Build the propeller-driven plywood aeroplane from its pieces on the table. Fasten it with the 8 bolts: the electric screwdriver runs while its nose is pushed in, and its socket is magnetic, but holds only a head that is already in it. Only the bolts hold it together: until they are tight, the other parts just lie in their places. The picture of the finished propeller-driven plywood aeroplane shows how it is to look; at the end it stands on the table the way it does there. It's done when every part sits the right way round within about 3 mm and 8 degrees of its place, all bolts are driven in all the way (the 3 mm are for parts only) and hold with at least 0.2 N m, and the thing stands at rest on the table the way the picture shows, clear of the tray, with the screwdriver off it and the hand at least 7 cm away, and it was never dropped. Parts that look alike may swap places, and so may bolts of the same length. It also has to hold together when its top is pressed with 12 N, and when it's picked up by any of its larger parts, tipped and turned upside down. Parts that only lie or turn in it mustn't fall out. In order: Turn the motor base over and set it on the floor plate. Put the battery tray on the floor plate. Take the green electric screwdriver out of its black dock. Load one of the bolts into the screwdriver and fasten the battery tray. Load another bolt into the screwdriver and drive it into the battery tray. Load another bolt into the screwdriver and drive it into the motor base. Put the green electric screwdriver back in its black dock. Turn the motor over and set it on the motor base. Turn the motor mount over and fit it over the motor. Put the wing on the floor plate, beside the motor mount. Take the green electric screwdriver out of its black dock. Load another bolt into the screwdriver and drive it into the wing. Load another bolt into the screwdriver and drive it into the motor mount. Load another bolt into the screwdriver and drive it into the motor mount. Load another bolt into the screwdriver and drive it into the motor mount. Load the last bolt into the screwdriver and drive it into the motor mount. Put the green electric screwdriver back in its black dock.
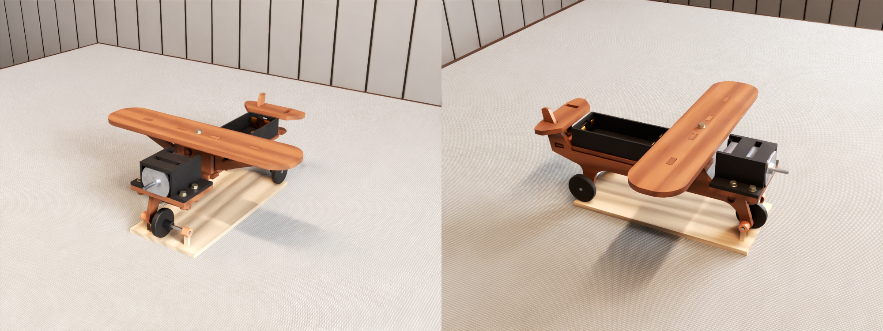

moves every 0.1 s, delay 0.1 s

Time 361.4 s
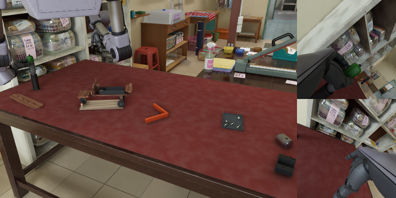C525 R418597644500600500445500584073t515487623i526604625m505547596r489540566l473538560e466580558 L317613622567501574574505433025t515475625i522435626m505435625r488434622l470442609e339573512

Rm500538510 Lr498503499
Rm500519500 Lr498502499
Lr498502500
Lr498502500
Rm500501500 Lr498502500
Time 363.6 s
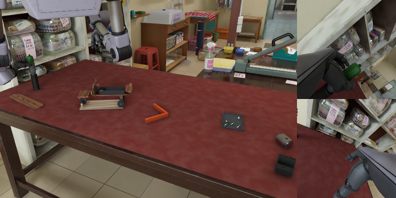C525 R418597644500600500445500584096t515487623i526602625m505607625r489540566l473538560e466580558 L317613622567501574574505433054t515488625i524419626m505418625r486416621l465421610e339573511

Lr500497500
Lt500502500
Lr500501500
R501501502500499500500t500507502i500499500m500498500 L498500498
R503507507501496499500t500510502i500496500m500494500 L493500492
R505514515503492498500t500509501i499494500m500491500 L487500485
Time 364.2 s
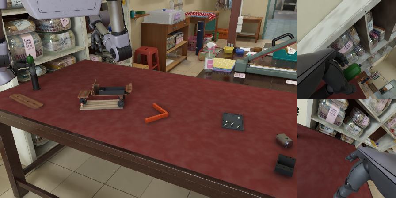C525 R418598645500600500445500583096t515491624i525599626m505605625r489540566l473538560e467580559 L316613621567501574574505433066t515494625i524413626m505413625r486412621l463413609e338573511

R508525524504487497500t500505500i500495499m500490500 L482499479499500501500
R511531531505483496500t500503500i500496498m500495500 L480499476498501503500
R513534535506482496500t500504500i500501499m500495500 L484497476494501507500
R513535537507481496500t500504500i500499500m500496500 L487494475489502512500
R513536537507480495500t500504500m500497500 L489489471484503518500
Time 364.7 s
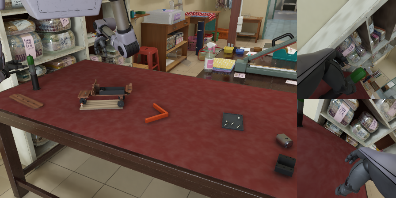C525 R423612659505599509425498566078t515500625i525593626m505594625r489540566l473538560e476576570 L308613610568510573573505432066t515494625i524413626m505413625r486412621l463413609e337576498

R513536537507480495500t500509501i500494500m500496500r500500498l500500498 L488486469481503522500
R512536536507481496500t500515500i499492500m500493500r500500497 L487484467480503523500
R512533533506482496500t500498500i500501500m500501500r500500501l500500501 L489485467480503523500
R509527526505486497500m500503500r500500502 L489485467479503524500
R506518518504490498500l500500501 L489486468479503524500
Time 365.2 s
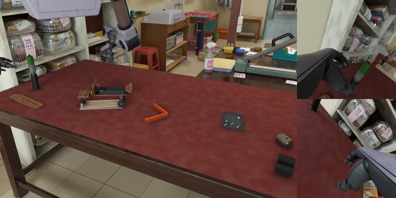C525 R429628676508598520408499540061t515512625i524587626m505588625r489540564l473538558e474572583 L302608595560553560567507426066t515494625i524413626m505413625r486412621l463413609e341578484

R503509508 L490486468479504524500
L492488467479504523500
R500500500 L493487467478504524500
L493488467478504524500
L493488469479504523500
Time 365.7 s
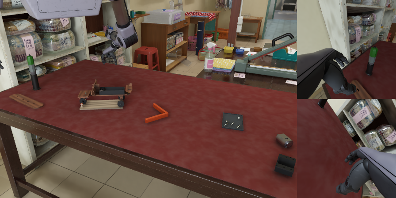C525 R430633681508597524405499532074t515503625i525591626m505591625r489540566l473538559e472570588 L296602577532590531560506421066t515494625i524413626m505413625r486412621l463413609e344578479

L494491472481504520500
L495493478484503516500
L497496485488503511500
L499499493493502506500
hold
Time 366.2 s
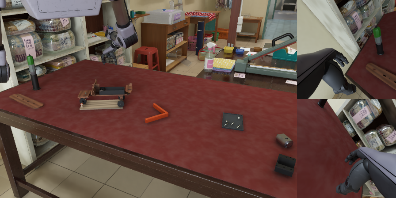C525 R431633681508597525405499532074t515503625i525591626m505591625r489540566l473538559e472570588 L292598562501600501555500417066t515494625i524413626m505413625r486412621l463413609e352580483

hold
hold
hold
L500500500
B498499498
B493496491
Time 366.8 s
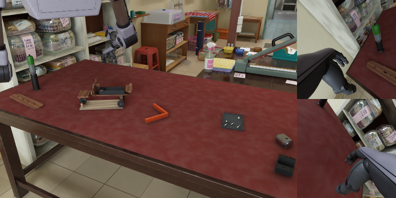C525 R431633681508597525405499532074t515503625i525591626m505591625r489540566l473538559e472570588 L292598562500600500555500416066t515494625i524413626m505413625r486412621l463413609e352580484

B485493482
B477489472
B470485463
B463482455
B456479447
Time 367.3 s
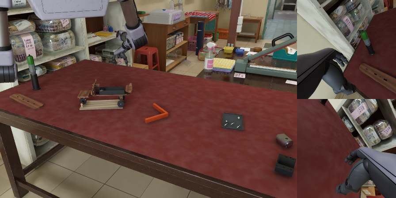C525 R455633673510597524408499540074t515503625i525591626m505591625r489540566l473538559e485570579 L307598567500600500547500412066t515494625i524413626m505413625r486412621l463413609e358580484

B450477440
B445475433
B441474430
B436472424
B433470419
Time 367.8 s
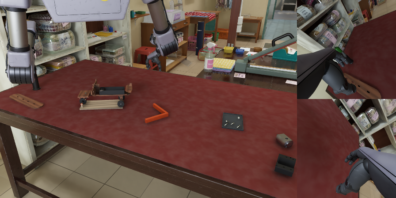C525 R522632639515597521422499562074t515503625i525591626m505591625r489540566l473538559e530570536 L352597573500600500523500403066t515494625i524413626m505413625r486412621l463413609e382580479

B432470418
B431470418
B430470417
B431470417
B432471418
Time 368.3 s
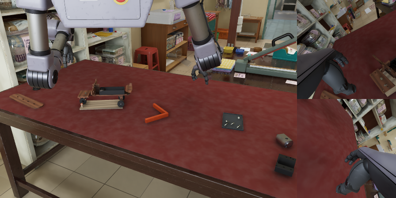C525 R581633585520597516440499580074t515503625i525591626m505591625r489540566l473538559e558570491 L399598567499600499497499400066t515494625i524413626m505413625r486412621l463413609e401580470

B435471421
B440473427
B444474432
B448477438
R499501500 L499500500 B454479445
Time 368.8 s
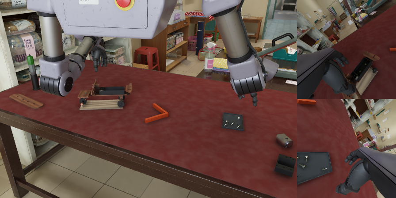C525 R623633519524597510464499593074t515503625i525591626m505591625r489540566l473538559e577570433 L443598549499600500471500404066t515494625i524413626m505413625r486412621l463413609e420580454

B461482452
B468484460
B475488470
B482491478
B490495487
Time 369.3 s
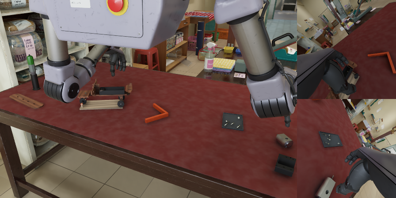C525 R638633478525597506478499597074t515503625i525591626m505591625r489540566l473538559e580570396 L464598534500600500457500410066t515494625i524413626m505413625r486412621l463413609e428580443

hold
hold
hold
hold
hold
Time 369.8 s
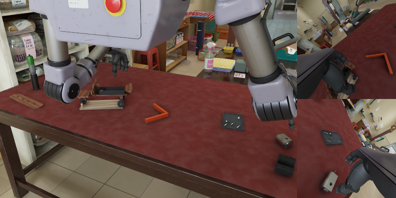C525 R639633474525597506479499598074t515503625i525591626m505591625r489540566l473538559e580570392 L466598533500600500456500410066t515494625i524413626m505413625r486412621l463413609e429580441

hold
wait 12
R500502499
R501509495
R502517491500501500500
R503524490
